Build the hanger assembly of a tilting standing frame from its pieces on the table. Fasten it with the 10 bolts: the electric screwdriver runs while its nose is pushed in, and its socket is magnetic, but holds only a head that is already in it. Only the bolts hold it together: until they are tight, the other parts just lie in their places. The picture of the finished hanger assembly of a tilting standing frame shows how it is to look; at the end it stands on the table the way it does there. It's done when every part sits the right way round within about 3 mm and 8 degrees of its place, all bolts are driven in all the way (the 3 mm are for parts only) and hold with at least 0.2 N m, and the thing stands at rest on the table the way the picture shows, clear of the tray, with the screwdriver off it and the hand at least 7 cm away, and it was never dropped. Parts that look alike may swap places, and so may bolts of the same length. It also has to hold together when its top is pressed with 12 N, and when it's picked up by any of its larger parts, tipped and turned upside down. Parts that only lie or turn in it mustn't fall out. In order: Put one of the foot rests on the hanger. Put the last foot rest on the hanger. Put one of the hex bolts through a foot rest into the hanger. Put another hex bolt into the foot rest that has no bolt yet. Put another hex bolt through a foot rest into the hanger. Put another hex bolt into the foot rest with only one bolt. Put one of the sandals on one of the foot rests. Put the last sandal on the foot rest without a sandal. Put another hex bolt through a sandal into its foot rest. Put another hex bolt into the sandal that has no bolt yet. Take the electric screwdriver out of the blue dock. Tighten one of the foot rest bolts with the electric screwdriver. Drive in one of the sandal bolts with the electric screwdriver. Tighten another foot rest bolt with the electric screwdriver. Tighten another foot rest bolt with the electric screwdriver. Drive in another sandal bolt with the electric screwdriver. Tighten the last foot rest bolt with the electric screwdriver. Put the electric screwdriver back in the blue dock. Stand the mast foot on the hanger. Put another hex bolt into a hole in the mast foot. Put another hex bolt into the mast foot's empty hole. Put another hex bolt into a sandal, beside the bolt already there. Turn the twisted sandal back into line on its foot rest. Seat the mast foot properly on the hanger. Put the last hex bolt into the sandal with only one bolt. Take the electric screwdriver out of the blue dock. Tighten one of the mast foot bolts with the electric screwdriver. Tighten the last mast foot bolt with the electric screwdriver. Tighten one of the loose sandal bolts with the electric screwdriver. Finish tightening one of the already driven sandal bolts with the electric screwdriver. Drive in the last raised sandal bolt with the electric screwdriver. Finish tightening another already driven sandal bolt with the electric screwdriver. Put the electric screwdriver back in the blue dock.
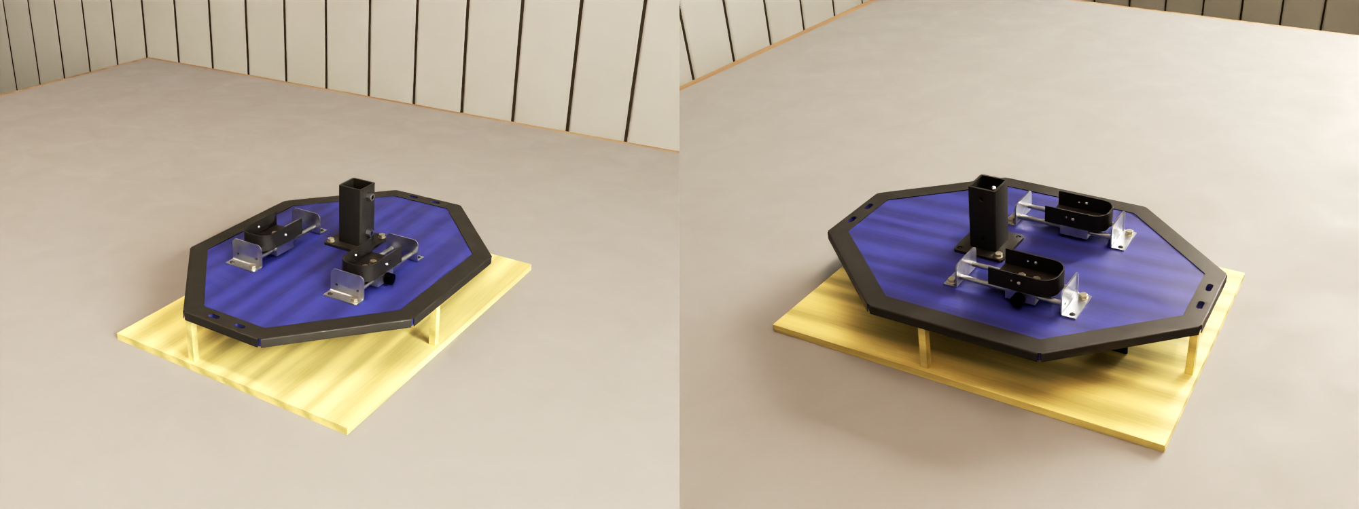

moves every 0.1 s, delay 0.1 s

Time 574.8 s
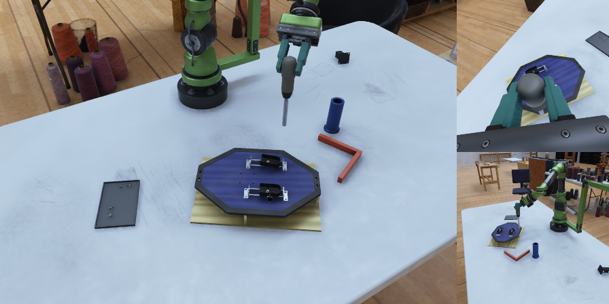C543 R533621449475559423405502532034e481562525

R547497534499479501500
R547500535499479500500
R546502535500479500500
R544504535500480500500
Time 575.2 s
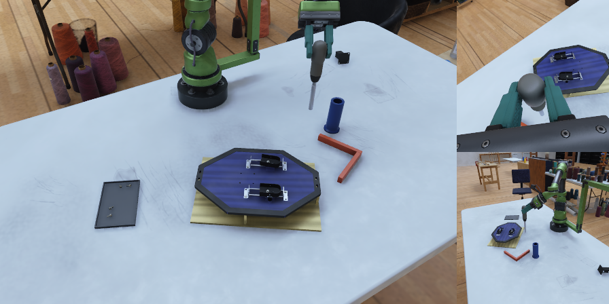C543 R553619463500558419400502501034e481562527

R542504535500480500500
R536503530500483500500
R527502522500487500500
R516501512499493500500
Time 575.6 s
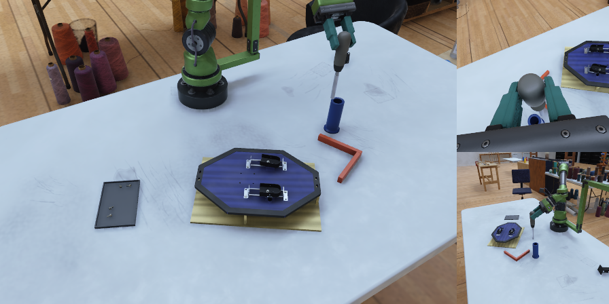C543 R570621478522558422404501473034e484562527

R506500505499497500500
R501499501
hold
hold
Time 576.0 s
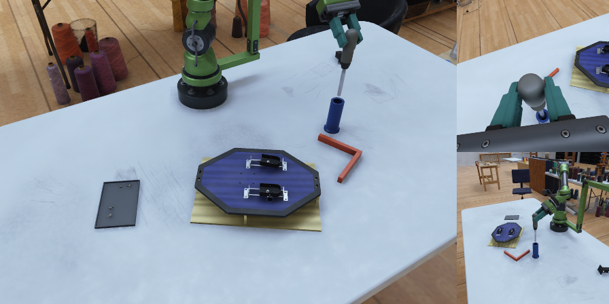C543 R575621481528558423406501467034e485562527

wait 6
R500500500501500500500
hold
R500499500
hold
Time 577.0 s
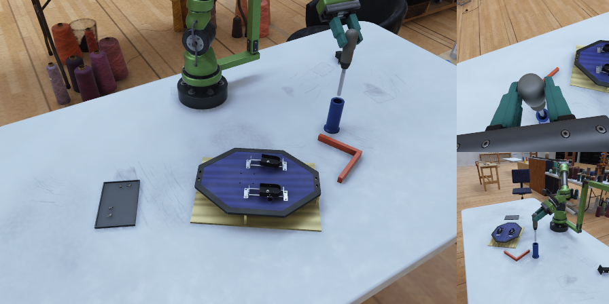C543 R575621481527559424406501467034e485562527

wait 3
R500500500
R501508500
R501518500
R501527501499500500500
R501531501
